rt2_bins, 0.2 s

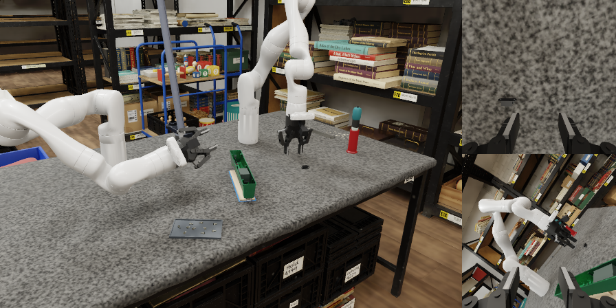R 438 -149 214, -10 99 14, 56 17 -81, 48. L 432 255 92, 1 0 -100, -38 -92 0, 48. Camera 1412 -773 628, -75 55 -37, 59 81 1

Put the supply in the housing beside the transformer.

0 128 128 128 128 128 128 111 127 138 127 128 129 114 111
